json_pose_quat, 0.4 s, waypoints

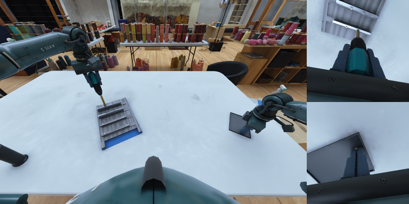R 405 -464 15, 2 1 -100, -75 66 -1, 2. L 569 298 199, 0 1 -100, -55 84 0, 34. Base. Head 0 42. Camera 113 0 481, 74 0 -67, 0 -100 0
{"right": {"position": [0.405, -0.464, 0.015], "rotation": [0.010, -0.413, 0.911, 0.000], "gripper": 0.002}, "left": {"position": [0.569, 0.298, 0.199], "rotation": [0.003, -0.284, 0.959, 0.003], "gripper": 0.034}, "base": [0.000, 0.000, 0.000], "head": [0.001, 0.732]}

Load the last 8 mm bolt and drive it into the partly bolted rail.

{"right": {"gripper": 0.000}, "left": {"position": [0.569, 0.298, 0.192], "rotation": [0.006, -0.284, 0.959, 0.002], "gripper": 0.000}}
